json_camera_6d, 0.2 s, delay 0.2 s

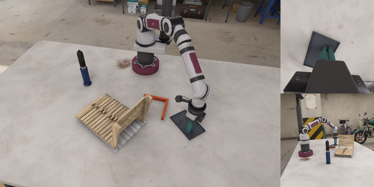R 225 163 899, 0 71 71, -67 52 -52, 6. Camera 765, -1 -71 -70
{"arm": {"position": [0.225, 0.163, 0.899], "rotation": [0.740, 0.477, -0.474, -0.673, 0.524, -0.522], "gripper": 0.006}}

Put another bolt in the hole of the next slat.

{"arm": {"position": [0.224, 0.163, 0.899], "rotation": [0.740, 0.477, -0.474, -0.673, 0.524, -0.522], "gripper": 0.011}}
